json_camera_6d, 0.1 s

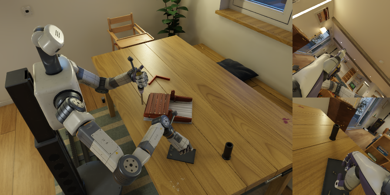R 202 280 1201, 19 64 74, 80 34 -50, 13, tips 17 27 106, 17 67 106, 6 43 74, -10 40 66, -22 39 59. L -62 -83 1097, -41 39 -82, -87 10 48, 0, tips 69 -93 80, 22 -49 86, 5 -43 81, -11 -41 78, -29 -44 74. Base. Camera 1037, -7 -77 -63
{"right": {"position": [0.202, 0.280, 1.201], "rotation": [0.570, -0.688, 0.449, 0.798, 0.336, -0.500], "gripper": 0.013, "thumb": [0.017, 0.027, 0.106], "index": [0.017, 0.067, 0.106], "middle": [0.006, 0.043, 0.074], "ring": [-0.010, 0.040, 0.066], "little": [-0.022, 0.039, 0.059]}, "left": {"position": [-0.062, -0.083, 1.097], "rotation": [-0.268, -0.914, -0.304, -0.872, 0.095, 0.480], "gripper": 0.000, "thumb": [0.069, -0.093, 0.080], "index": [0.022, -0.049, 0.086], "middle": [0.005, -0.043, 0.081], "ring": [-0.011, -0.041, 0.078], "little": [-0.029, -0.044, 0.074]}, "base": [0.000, 0.000, 0.000]}

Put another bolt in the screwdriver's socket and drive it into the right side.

{"right": {"position": [0.208, 0.295, 1.218], "rotation": [0.564, -0.690, 0.453, 0.803, 0.331, -0.496], "gripper": 0.000, "thumb": [0.019, 0.044, 0.099], "index": [0.020, 0.051, 0.098], "middle": [0.006, 0.043, 0.071], "ring": [-0.010, 0.040, 0.063], "little": [-0.021, 0.039, 0.056]}, "left": {"position": [-0.063, -0.084, 1.097], "rotation": [-0.271, -0.912, -0.308, -0.871, 0.095, 0.482], "gripper": 0.000, "thumb": [0.065, -0.095, 0.080], "index": [0.022, -0.048, 0.083], "middle": [0.005, -0.043, 0.076], "ring": [-0.011, -0.041, 0.074], "little": [-0.029, -0.044, 0.072]}, "base": [0.000, 0.000, 0.000]}
